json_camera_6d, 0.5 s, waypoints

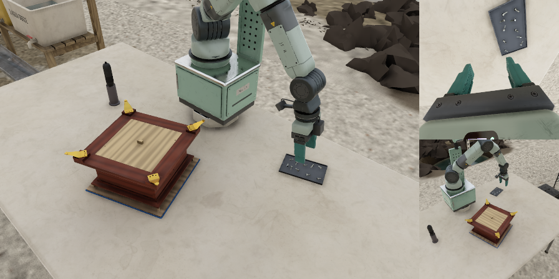R 288 35 1006, 14 80 58, 58 -54 60, 68. Camera 1583, 0 -77 -64
{"arm": {"position": [0.288, 0.035, 1.006], "rotation": [-0.801, -0.255, 0.542, 0.583, -0.543, 0.605], "gripper": 0.068}}

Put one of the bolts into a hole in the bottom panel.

{"arm": {"position": [0.383, 0.072, 1.067], "rotation": [-0.868, -0.143, 0.475, 0.463, -0.578, 0.672], "gripper": 0.068}}
